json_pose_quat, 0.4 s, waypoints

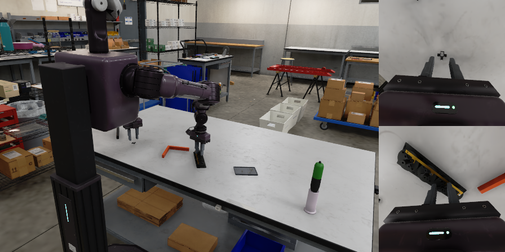R 559 -157 37, -1 0 -100, 15 99 0, 24. L 493 284 39, 0 0 -100, 91 -41 0, 36. Base. Camera -655 -864 719, 79 51 -35, 55 -84 2
{"right": {"position": [0.559, -0.157, 0.037], "rotation": [0.003, -0.077, -0.997, 0.000], "gripper": 0.024}, "left": {"position": [0.493, 0.284, 0.039], "rotation": [0.000, 0.839, 0.544, 0.001], "gripper": 0.036}, "base": [0.000, 0.000, 0.000]}

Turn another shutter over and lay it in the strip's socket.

{"right": {"position": [0.559, -0.156, 0.034], "rotation": [0.004, -0.069, -0.998, 0.000], "gripper": 0.012}}
